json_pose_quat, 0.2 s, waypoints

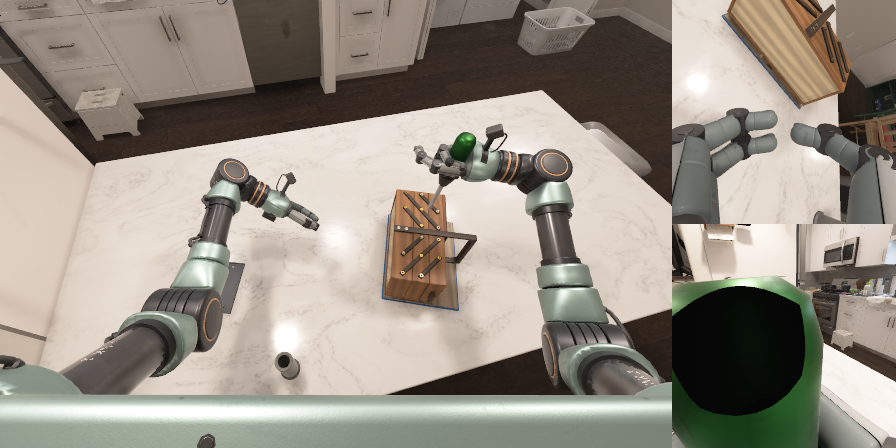R 566 -161 385, 22 98 3, 98 -22 2, 0, tips 0 6 137, 12 -31 59, -12 -31 61. L 539 48 163, -15 -81 -57, -73 -30 62, 10, tips 0 14 129, 12 -14 131, -12 -13 131. Base. Head 0 56. Camera 126 -1 785, 56 0 -83, 0 -100 0
{"right": {"position": [0.566, -0.161, 0.385], "rotation": [0.441, -0.540, -0.442, -0.565], "gripper": 0.000, "thumb": [0.000, 0.006, 0.137], "index": [0.012, -0.031, 0.059], "middle": [-0.012, -0.031, 0.061]}, "left": {"position": [0.539, 0.048, 0.163], "rotation": [0.447, 0.797, -0.386, 0.124], "gripper": 0.010, "thumb": [0.000, 0.014, 0.129], "index": [0.012, -0.014, 0.131], "middle": [-0.012, -0.013, 0.131]}, "base": [0.000, 0.000, 0.000], "head": [0.001, 0.977]}

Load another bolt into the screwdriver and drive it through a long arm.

{"right": {"position": [0.574, -0.193, 0.364], "rotation": [0.416, -0.576, -0.416, -0.567], "thumb": [0.000, 0.016, 0.132], "index": [0.010, 0.011, 0.021], "middle": [-0.010, 0.011, 0.020]}, "left": {"position": [0.526, 0.095, 0.147], "rotation": [0.374, 0.828, -0.404, 0.100], "thumb": [0.000, 0.015, 0.130], "index": [0.012, -0.013, 0.131]}, "head": [0.001, 0.979]}
